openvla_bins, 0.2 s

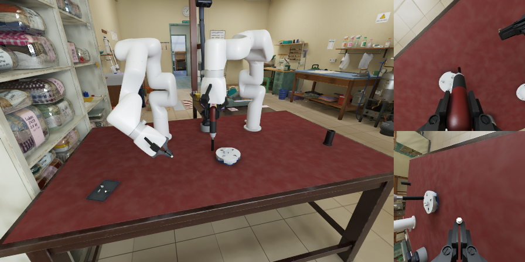R -129 97 790, 72 60 35, -62 78 -7, 3. L 70 -79 769, 2 91 41, -91 -16 39, 31. Camera 527, -2 -91 -41

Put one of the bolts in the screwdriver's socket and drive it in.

154 128 139 82 93 90 7 128 128 128 128 128 128 0
